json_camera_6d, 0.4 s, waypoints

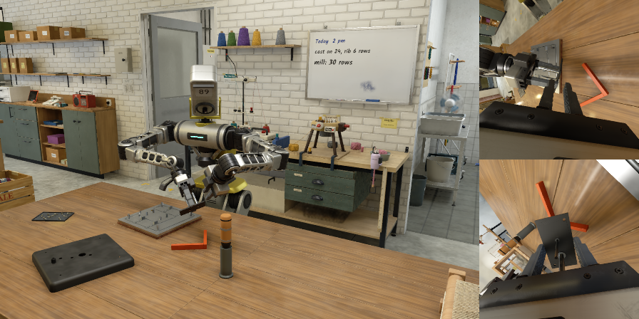R -189 187 1528, 40 82 -40, -2 45 89, 54. L -123 130 1458, -41 55 73, 40 83 -40, 19. Base. Camera 666, 0 -97 -24
{"right": {"position": [-0.189, 0.187, 1.528], "rotation": [-0.915, 0.353, -0.195, -0.018, 0.449, 0.894], "gripper": 0.054}, "left": {"position": [-0.123, 0.130, 1.458], "rotation": [0.821, -0.127, 0.556, 0.397, 0.827, -0.397], "gripper": 0.019}, "base": [0.000, 0.000, 0.000]}

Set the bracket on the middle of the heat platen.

{"right": {"position": [-0.189, 0.186, 1.528], "rotation": [-0.915, 0.353, -0.196, -0.018, 0.450, 0.893], "gripper": 0.044}, "left": {"position": [-0.121, 0.127, 1.455], "rotation": [0.822, -0.127, 0.555, 0.397, 0.826, -0.399], "gripper": 0.023}, "base": [0.000, 0.000, 0.000]}
